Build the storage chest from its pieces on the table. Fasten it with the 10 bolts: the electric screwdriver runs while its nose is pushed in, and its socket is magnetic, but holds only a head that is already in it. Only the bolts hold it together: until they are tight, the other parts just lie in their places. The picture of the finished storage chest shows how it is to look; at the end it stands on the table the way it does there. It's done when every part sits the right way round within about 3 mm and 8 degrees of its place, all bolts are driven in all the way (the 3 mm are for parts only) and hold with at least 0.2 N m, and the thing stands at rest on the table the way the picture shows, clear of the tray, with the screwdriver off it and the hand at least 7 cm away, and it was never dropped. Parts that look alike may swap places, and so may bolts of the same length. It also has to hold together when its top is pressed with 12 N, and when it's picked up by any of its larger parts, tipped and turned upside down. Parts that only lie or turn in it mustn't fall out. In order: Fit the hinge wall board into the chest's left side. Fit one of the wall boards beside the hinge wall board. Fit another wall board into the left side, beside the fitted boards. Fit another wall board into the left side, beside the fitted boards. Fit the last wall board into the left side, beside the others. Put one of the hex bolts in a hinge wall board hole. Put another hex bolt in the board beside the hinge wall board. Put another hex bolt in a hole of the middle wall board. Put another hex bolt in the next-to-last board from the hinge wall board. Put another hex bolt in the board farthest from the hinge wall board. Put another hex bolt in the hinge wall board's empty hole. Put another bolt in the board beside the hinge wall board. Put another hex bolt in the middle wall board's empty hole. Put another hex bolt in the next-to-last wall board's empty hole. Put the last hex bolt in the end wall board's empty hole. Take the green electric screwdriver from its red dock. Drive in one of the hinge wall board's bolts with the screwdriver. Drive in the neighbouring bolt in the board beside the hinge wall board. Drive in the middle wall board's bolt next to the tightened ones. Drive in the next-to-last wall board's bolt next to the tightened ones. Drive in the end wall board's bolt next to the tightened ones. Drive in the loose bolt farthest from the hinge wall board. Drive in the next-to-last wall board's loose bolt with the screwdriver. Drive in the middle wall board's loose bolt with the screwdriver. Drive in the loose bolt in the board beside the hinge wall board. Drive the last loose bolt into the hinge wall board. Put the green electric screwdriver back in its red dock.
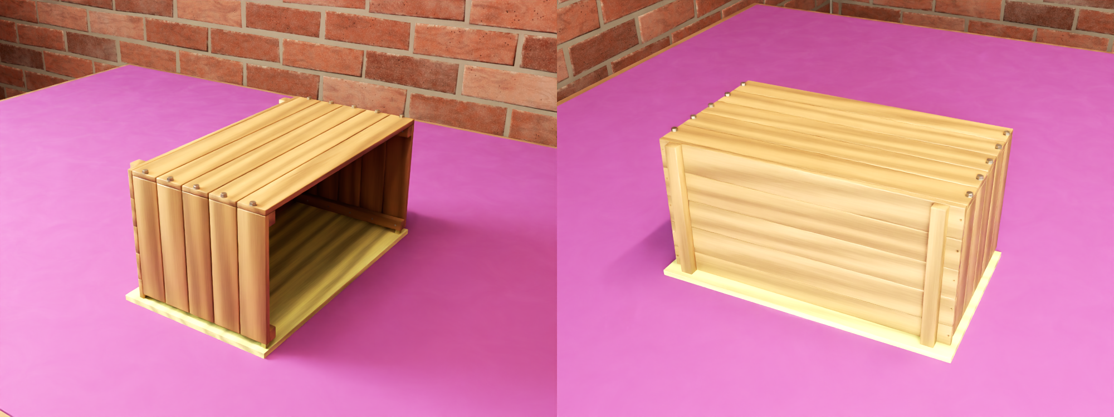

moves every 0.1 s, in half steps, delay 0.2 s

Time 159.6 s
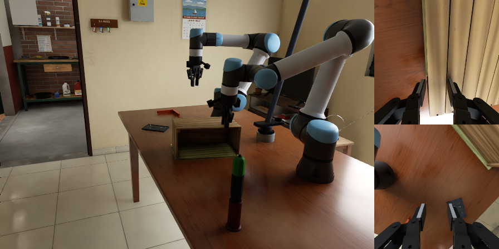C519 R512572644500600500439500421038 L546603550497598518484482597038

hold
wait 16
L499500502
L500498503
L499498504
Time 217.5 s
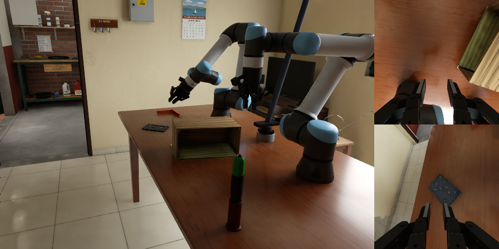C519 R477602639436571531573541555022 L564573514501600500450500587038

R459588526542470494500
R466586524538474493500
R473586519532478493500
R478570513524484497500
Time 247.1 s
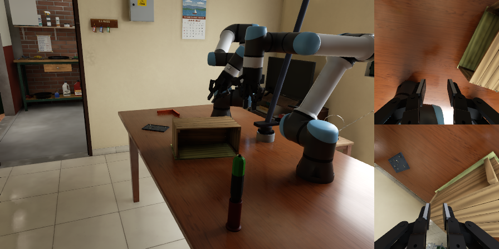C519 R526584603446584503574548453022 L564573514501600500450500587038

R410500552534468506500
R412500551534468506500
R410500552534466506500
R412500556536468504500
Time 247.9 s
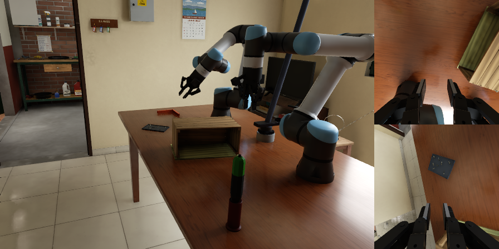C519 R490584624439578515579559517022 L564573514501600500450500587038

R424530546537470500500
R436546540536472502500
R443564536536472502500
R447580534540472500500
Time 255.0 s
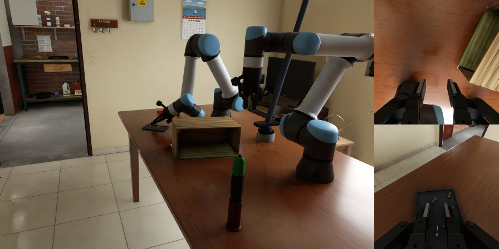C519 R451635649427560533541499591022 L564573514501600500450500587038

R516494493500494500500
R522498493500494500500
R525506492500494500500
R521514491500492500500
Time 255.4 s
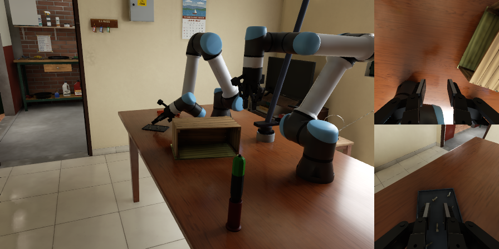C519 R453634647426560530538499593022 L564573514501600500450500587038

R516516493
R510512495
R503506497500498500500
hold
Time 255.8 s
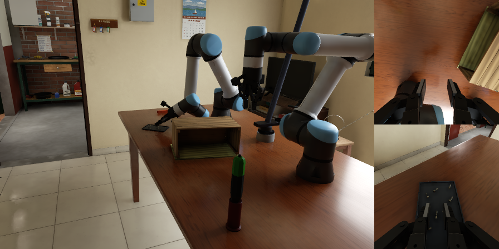C519 R458636646425560527534499594022 L564573514501600500450500587038

hold
hold
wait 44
R500500500500500500493
R500502500500502500500
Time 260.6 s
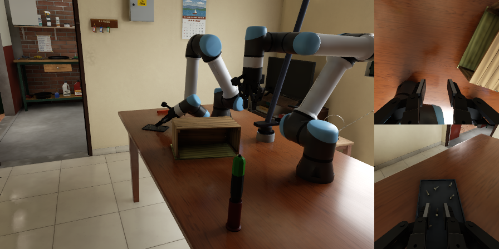C519 R458637646425560527533499594022 L564573514501600500450500587038

R502506501500504500500
R502510501500504500500
R501512498500504500500
R501510498
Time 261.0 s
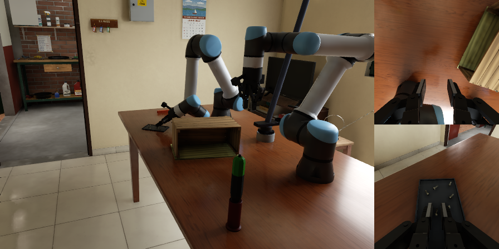C519 R458638646425560528535499594015 L564573514501600500450500587038

R500506500
hold
R500502500
R500504500
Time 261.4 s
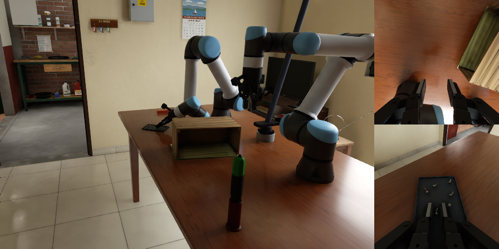C519 R458639646426560529536499593015 L564573514501600500450500587038

hold
R500502500
R500502500
R500502500
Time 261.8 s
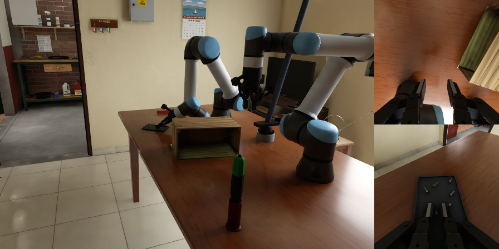C519 R458640646426560529536499593015 L564573514501600500450500587038

R500504500
hold
R500502500
hold
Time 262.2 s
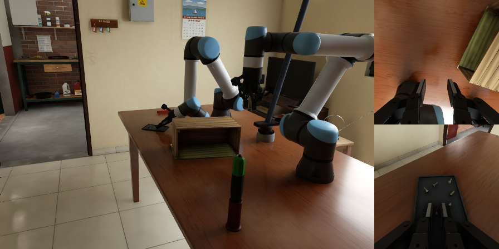C519 R458640646426560529536499593015 L564573514501600500450500587038

R500502500500500500485
hold
hold
hold
hold
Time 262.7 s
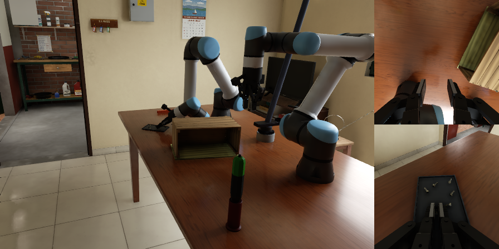C519 R458640646425560529536500593006 L564573514501600500450500587038

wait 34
R500498500
R502492501
R504478498497502500500
R508462494493504499500
R516448487486508498500
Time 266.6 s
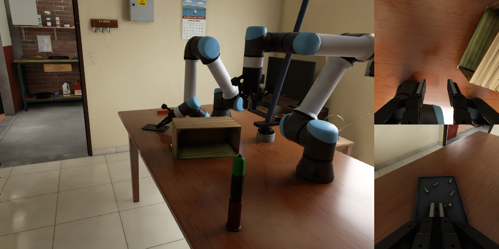C519 R458638645425560529537500593006 L564573514501600500450500587038

R523434483479514500500
R531426476470520501500
R539422473465524501500
R546418471460526500500
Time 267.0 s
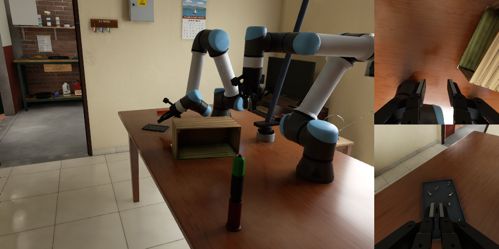C519 R463624642427563527546515588006 L564573514501600500450500587038

R549414468457528500500
R550414466457528500500
R550420466459528499500
R552430463459530499500
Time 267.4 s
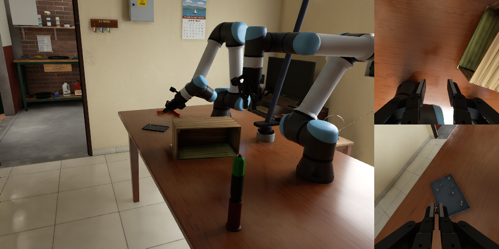C519 R473606635431569521561540568006 L564573514501600500450500587038

R555444460460532497500
R562460456460530497500
R570478449461530496500
R577492444463532494500
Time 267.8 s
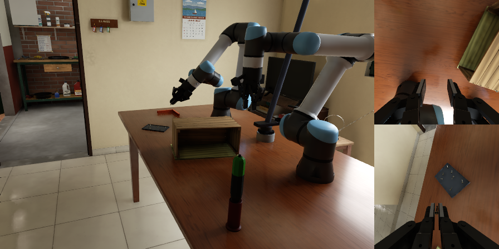C519 R486594626435575514573557537006 L564573514501600500450500587038

R580500440463532494500
R580504440463532494500
R583502440461534493500
R581502443462534492500
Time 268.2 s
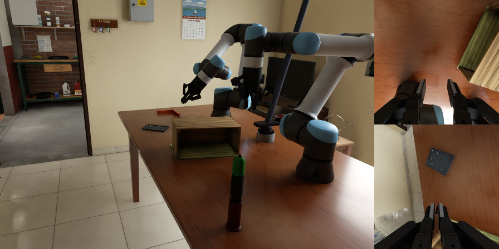C519 R503592613439579508579561501006 L564573514501600500450500587038

R580502440462534492500
R579504441465534491500
R580502440465534491500
R583502440464536490500
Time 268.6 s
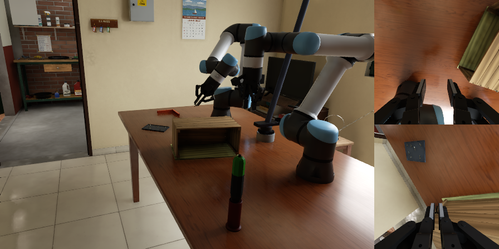C519 R519592603444583502578554469006 L564573514501600500450500587038

R582504441465536489500
R579504444466534487500
R579504444466534487500
R580504440468536485500
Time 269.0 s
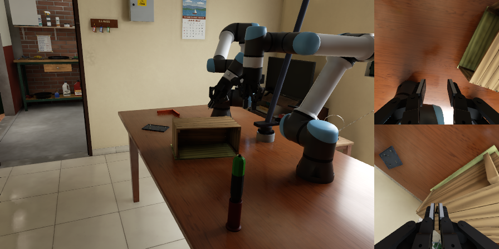C519 R539592589449586494566534433006 L564573514501600500450500587038

R579506441470536485500
R572512446472532487500
R560518454477526490500
R544524464482518493500
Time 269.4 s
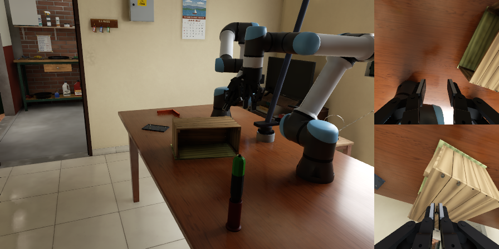C519 R556593577455588487547511413006 L564573514501600500450500587038

R531528476487512494500
R517524486491506495500
R507520495497502497500
R500514500
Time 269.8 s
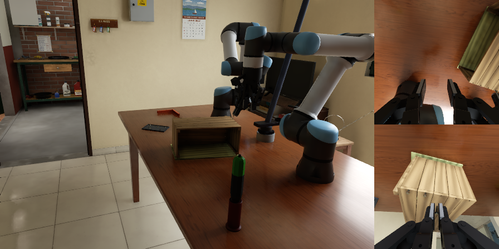C519 R564597572457589483538501407006 L564573514501600500450500587038

hold
hold
hold
hold
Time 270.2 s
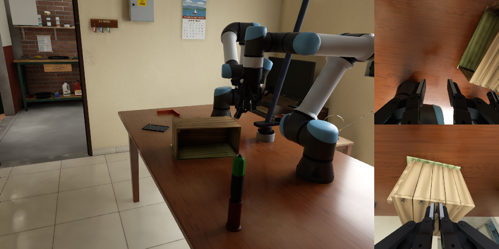C519 R564599571457589483538500407006 L564573514501600500450500587038

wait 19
R501502498502500501500
R501504498504500501500
R501506498506500502500
R501508498506500502500
R501508498
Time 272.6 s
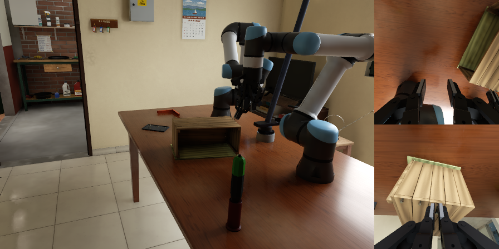C519 R564600571456589486538504407006 L564573514501600500450500587038

R501506498
hold
R500504500
hold
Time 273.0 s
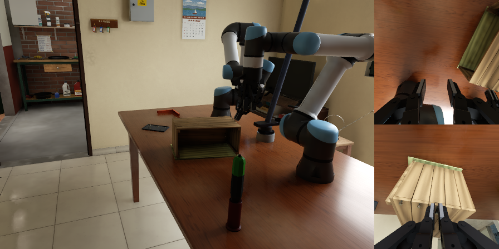C519 R564601571456589487537505407006 L564573514501600500450500587038

hold
R500502500
hold
R500504500
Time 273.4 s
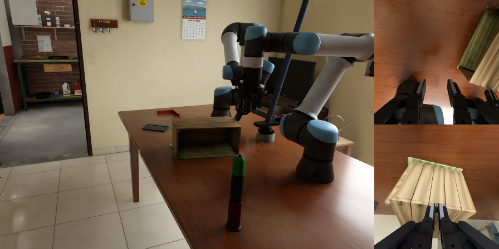C519 R564602571456589487537505407006 L564573514501600500450500587038

hold
R500502500
R500502500
hold
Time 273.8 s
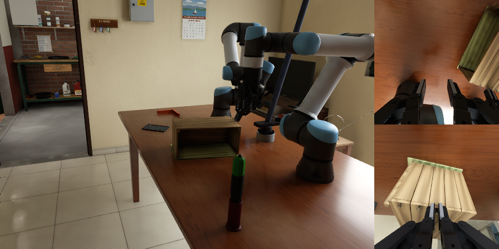C519 R564603571456589486537505407006 L564573514501600500450500587038

hold
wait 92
R500500500500500500514
R500500500500500500508
hold
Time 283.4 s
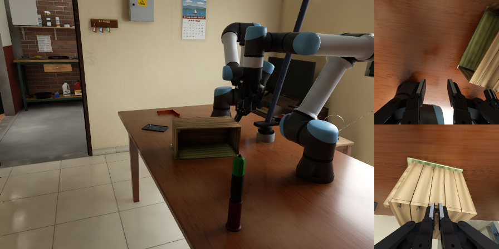C519 R564603571456589487537505407006 L564573514501600500450500587038

hold
hold
hold
hold
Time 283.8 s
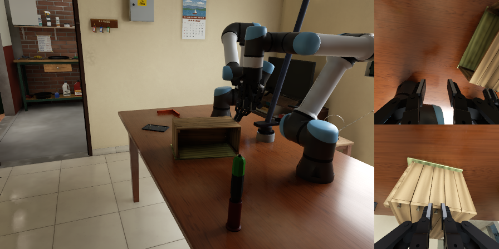C519 R564603571456589487537505407014 L564573514501600500450500587038

hold
R500498500
R500492500
R502486501
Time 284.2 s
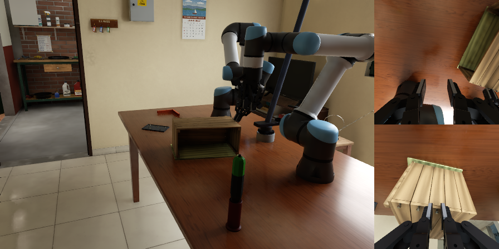C519 R564603571456589487537505407014 L564573514501600500450500587038

R502478501502500501500
R500472503503498500500
R488466514507494501500
R474464525513492500500
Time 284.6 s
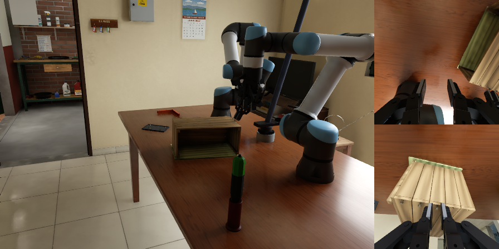C519 R565598571456589487538506408014 L564573514501600500450500587038

R456464533517488502500
R439468540523482501500
R426472547526480501500
R417472550528480501508
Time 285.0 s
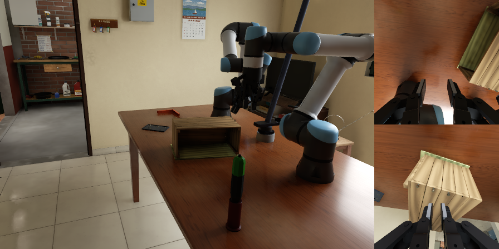C519 R557591577456589492545515412014 L564573514501600500450500587038

R415476551530478502500
R416484549530478502500
R416490552530478499500
R415494553530478499500
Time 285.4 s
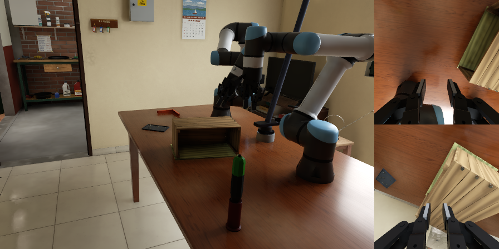C519 R537586589456590505560533428022 L564573514501600500450500587038

R416496555530478499500
R413496555531478498500
R412498554530478496500
R410502552530478496500
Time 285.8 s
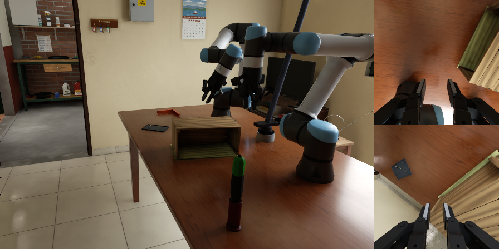C519 R521585600456589515571544445022 L564573514501600500450500587038

R409500557530478496500
R408500558531478495500
R412500556529478493500
R412500556531480492500
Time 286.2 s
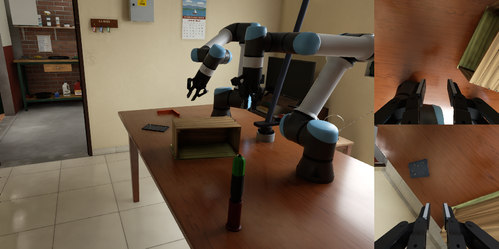C519 R499584613457586528582550471022 L564573514501600500450500587038

R412498556531480492500
R412502556531478492500
R418512553531478492500
R425526551529480491500
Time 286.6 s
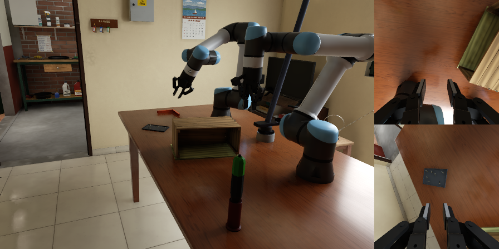C519 R483584624458582538587548493022 L564573514501600500450500587038

R433542545529480491500
R438558542530480489500
R443576536530480486500
R447584531529482488500
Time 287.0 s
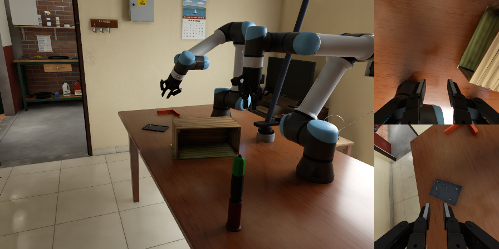C519 R467591635458577548591539516022 L564573514501600500450500587038

R450590531529482488500
R451590532530482486500
R451586532529482485500
R453584531527482484500
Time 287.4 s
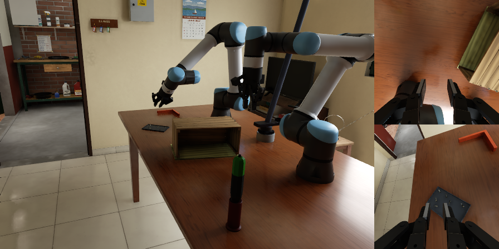C519 R454611643459569560590521537022 L564573514501600500450500587038

R459580523525484487500
R469572518519488490500
R477562512514492493500
R484548507508494497500
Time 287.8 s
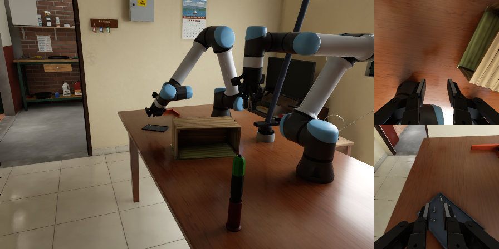C519 R445628649460562567587503549022 L564573514501600500450500587038

R492532503
R499518502
R500508500
hold
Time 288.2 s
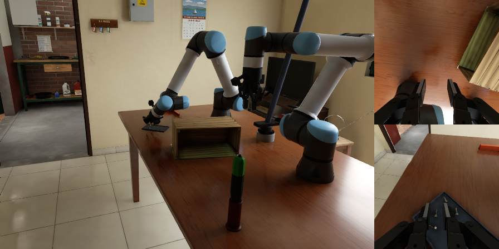C519 R443636650460560569586499551022 L564573514501600500450500587038

hold
hold
hold
hold
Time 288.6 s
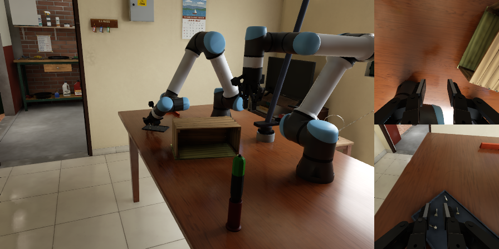C519 R443636649459560569586499551022 L564573514501600500450500587038

hold
hold
hold
hold
